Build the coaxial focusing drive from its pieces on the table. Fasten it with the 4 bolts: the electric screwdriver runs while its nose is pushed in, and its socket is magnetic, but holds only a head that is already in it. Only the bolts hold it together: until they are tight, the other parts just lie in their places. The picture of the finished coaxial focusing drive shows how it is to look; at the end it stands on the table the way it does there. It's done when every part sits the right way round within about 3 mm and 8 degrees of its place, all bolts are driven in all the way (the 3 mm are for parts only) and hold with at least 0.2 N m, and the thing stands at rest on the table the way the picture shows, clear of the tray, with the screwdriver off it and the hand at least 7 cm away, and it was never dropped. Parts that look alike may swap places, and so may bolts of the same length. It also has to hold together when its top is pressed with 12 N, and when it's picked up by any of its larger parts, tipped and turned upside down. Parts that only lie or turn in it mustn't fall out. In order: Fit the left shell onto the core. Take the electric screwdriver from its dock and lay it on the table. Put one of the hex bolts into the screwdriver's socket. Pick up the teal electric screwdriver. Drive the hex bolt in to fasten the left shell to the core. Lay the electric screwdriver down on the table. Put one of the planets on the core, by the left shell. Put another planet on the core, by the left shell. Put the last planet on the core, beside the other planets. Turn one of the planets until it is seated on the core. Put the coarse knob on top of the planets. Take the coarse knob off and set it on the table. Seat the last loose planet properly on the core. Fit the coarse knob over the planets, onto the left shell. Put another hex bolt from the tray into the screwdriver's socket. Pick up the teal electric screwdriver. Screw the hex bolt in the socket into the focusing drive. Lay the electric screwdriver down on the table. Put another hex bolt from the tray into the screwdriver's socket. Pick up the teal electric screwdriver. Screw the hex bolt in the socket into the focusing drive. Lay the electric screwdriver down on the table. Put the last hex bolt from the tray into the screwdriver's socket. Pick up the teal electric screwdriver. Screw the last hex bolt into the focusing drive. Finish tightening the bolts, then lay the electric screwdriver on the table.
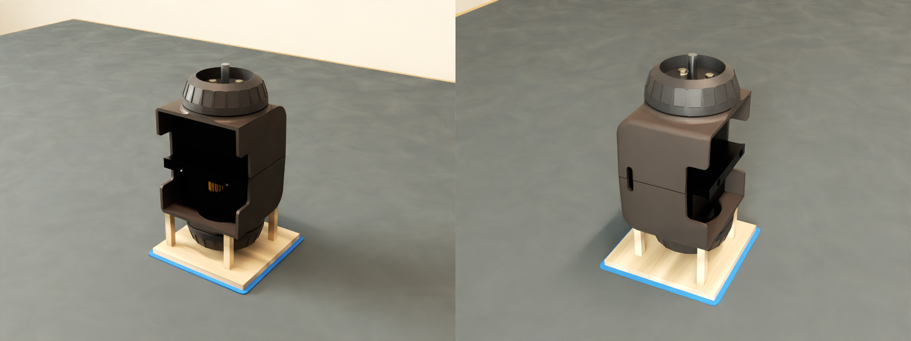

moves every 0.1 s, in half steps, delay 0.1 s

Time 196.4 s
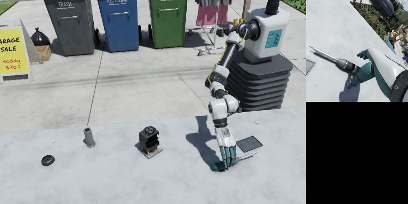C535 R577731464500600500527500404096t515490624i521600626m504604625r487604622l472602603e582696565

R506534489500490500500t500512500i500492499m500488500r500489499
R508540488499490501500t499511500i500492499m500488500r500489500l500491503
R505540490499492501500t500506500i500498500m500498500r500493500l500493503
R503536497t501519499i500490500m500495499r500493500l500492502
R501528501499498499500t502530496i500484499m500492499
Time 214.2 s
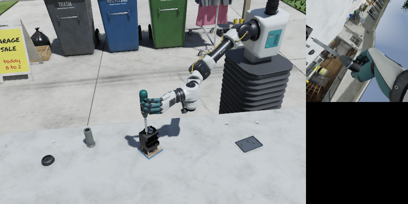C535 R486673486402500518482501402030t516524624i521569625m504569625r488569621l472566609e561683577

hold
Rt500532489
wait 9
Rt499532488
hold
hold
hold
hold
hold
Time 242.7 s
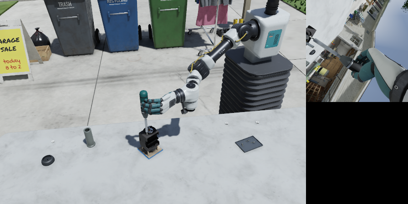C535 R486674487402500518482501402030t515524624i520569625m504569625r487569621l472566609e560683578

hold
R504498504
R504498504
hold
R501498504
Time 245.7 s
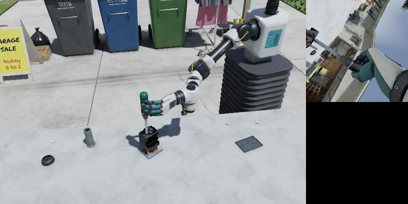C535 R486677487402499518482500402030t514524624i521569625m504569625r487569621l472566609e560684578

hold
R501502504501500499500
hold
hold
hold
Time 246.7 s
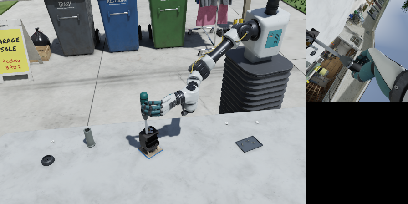C535 R486677487402500517483500402030t514524624i521569625m504569625r487569621l472566609e560684578

hold
R503502503
hold
R501502504
hold
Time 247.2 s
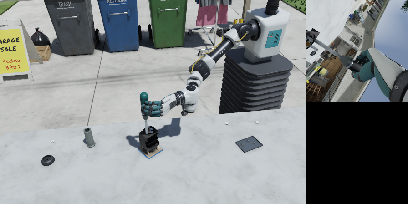C535 R486677487402500517483500402030t514524624i521569625m504569625r487569621l472566609e560684578

R501504504
hold
hold
hold
hold
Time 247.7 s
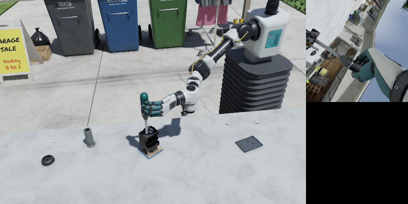C535 R486677487402500517483500402030t514524624i521569625m504569625r487569621l472566609e560684578

R501504504
hold
hold
hold
hold
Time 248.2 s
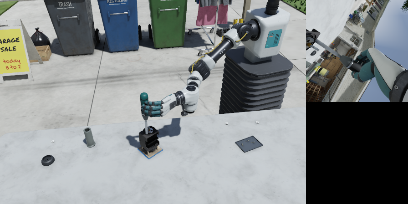C535 R486678487402499517483500402030t514524624i521569625m504569625r487569621l472566609e560684578

R501504504
hold
hold
R501504501
hold
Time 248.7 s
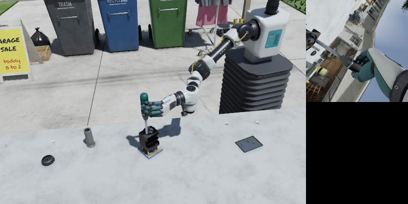C535 R486678488402499517483500402030t514524624i521569625m504569625r487569621l472566609e560684578

Rt502531489
R501504504
hold
hold
hold
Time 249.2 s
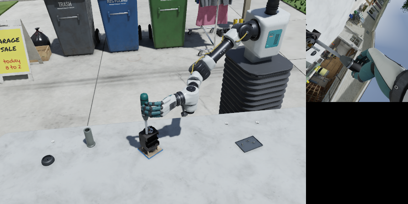C535 R486678487402499517483500402030t514524624i521569625m504569625r487569621l472566609e561684578

R501504504
hold
R501494501500500500500
R501494501
hold
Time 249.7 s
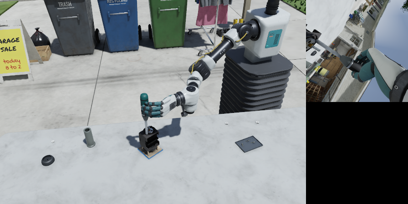C535 R486678487402499517483500402030t514524624i521569625m504569625r487569621l472566609e561684578

hold
hold
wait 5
R501500504501502499500
hold
hold
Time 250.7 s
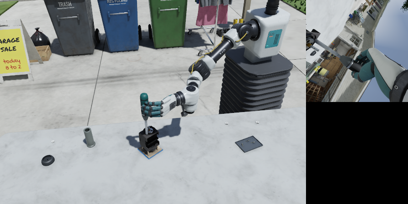C535 R486678487402499517483500402030t514524624i521569625m504569625r487569621l472566609e561684578

hold
R501500504
hold
hold
R501500504
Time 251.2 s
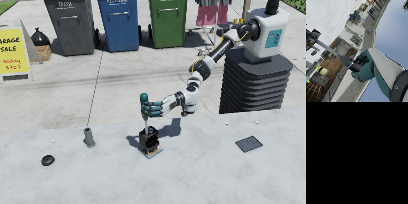C535 R486678487402500518482501402030t515524624i521569625m504569625r487569621l472566609e561684578

hold
R501502504
hold
Rt502533488r500498500
hold
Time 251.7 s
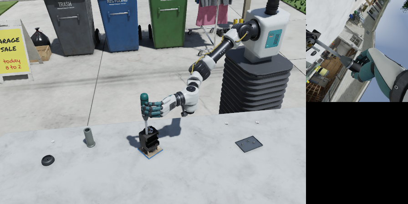C535 R486678487402499517483500402030t514524624i521568625m504568625r487568621l472566609e561684578

Rr500497499
Rr500496499
R503502503
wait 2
R500502503
hold
R501504504
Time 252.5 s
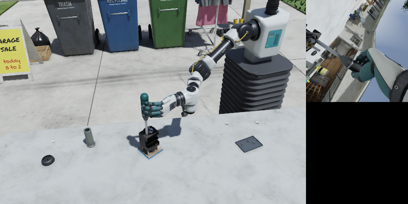C535 R486679487402499518482500402029t514524624i521568625m504568625r487569621l472566609e561684578

hold
hold
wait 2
R501504501
hold
hold
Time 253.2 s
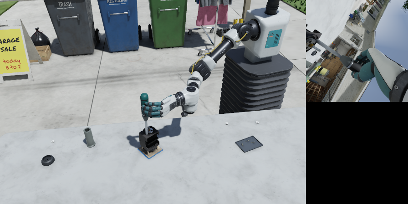C535 R486679488402499518482500402029t514524624i521568625m504568625r487569621l472566609e561685578

hold
Rt503532489
R501504504
hold
hold
R501496501500500500500
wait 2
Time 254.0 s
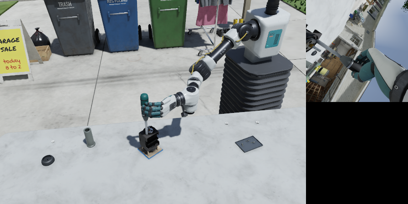C535 R486679487402499518482500402029t514524624i521568625m504568625r487569621l472566609e561685578

hold
Rm501491497r501496499
hold
hold
hold
hold
hold
hold
hold
hold
hold
Rt503532488
hold
hold
hold
hold
hold
hold
hold
Rt504532488
hold
hold
hold
Rt504532489
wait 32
R503496503501500499500
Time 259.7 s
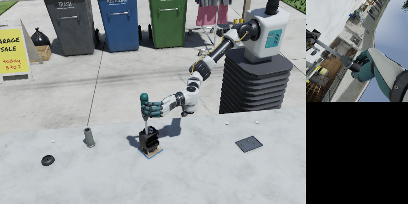C535 R486678487402499518482500402029t515524624i521568625m504568625r487569621l472566609e561685578

R503490503
R501484504
R501482504
R501474504
R503464503
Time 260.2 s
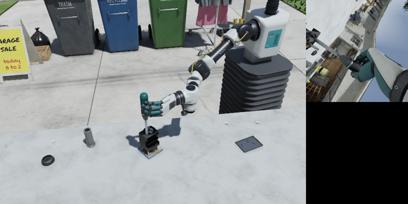C535 R486677487402500518482501402029t516524624i521568625m505568625r488568621l472566609e560684578

R504452504t501532488
R507450505499500499500
R513454502499498496500
R524472497500496492500
R541500495501496483500t499532488
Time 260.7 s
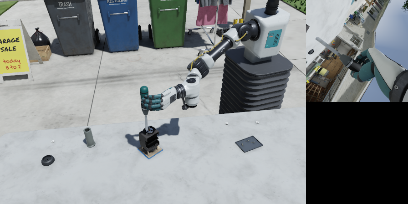C535 R487668487401502517483501401029t518524624i521569625m505568625r488568621l472566609e559681578

R557522491504494475500
R573534487503492468500
R583544486504490463500
R587546485504490461500
R587548485503490459500
